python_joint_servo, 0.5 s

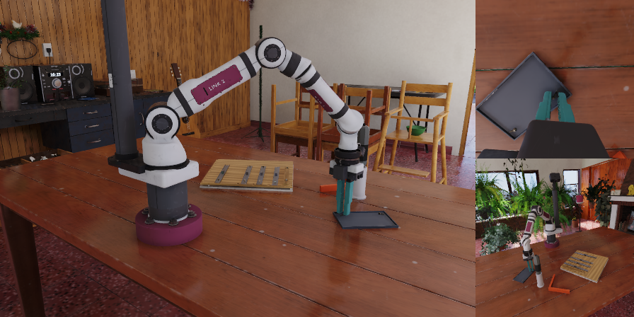R joints 42 54 82 -14 52 131, 352 -320 22, 0 0 -100, 12 99 0, 10. Camera -596 -710 457, 75 60 -28, 63 -78 -1
arm.servo_j([0.738, 0.936, 1.429, -0.240, 0.910, 2.285])
arm.gripper.move(0.010)

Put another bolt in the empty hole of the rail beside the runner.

arm.servo_j([0.740, 0.954, 1.433, -0.232, 0.879, 2.280])
